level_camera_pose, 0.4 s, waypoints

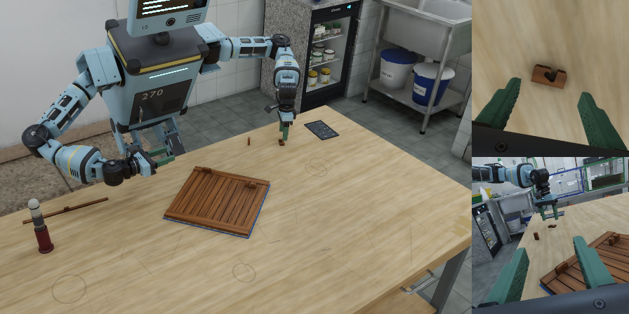R -224 975 1410, 83 0 56, 56 0 -83, 52. L 237 1093 1763, 0 100 0, -10 0 99, 66. Base. Camera 1143, 1 57 82, 100 -3 0
R444744602583500556556500417052 L559773691500600500490500599066 B500500500

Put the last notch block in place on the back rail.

R444744602582500557557500418052 L558782690500600500493500600066
